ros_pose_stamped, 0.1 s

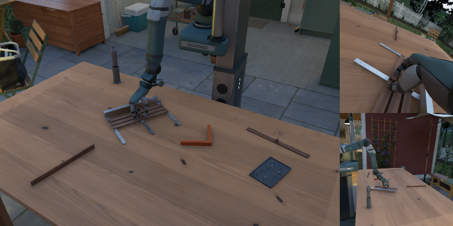R 178 526 28, -23 14 -96, 59 81 -2, 15, tips 15 26 125, 15 68 126, 6 44 74. Base. Camera -504 1593 880, 37 -75 -55, -90 -44 -1
pose: {position: {x: 0.1784, y: 0.5255, z: 0.0277}, orientation: {x: -0.307, y: -0.942, z: -0.032, w: 0.132}}
gripper: {position: 0.0150}
thumb: {thumb_x: 0.0150, thumb_y: 0.0259, thumb_z: 0.1245}
index: {index_x: 0.0148, index_y: 0.0681, index_z: 0.1258}
middle: {middle_x: 0.0061, middle_y: 0.0438, middle_z: 0.0739}
base: {forward: 0.0000, left: 0.0000, turn_left: 0.000}

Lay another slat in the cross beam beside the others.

pose: {position: {x: 0.1783, y: 0.5257, z: 0.0305}, orientation: {x: -0.306, y: -0.942, z: -0.031, w: 0.133}}
gripper: {position: 0.0141}
thumb: {thumb_x: 0.0147, thumb_y: 0.0257, thumb_z: 0.1245}
index: {index_x: 0.0148, index_y: 0.0667, index_z: 0.1256}
middle: {middle_x: 0.0061, middle_y: 0.0439, middle_z: 0.0743}
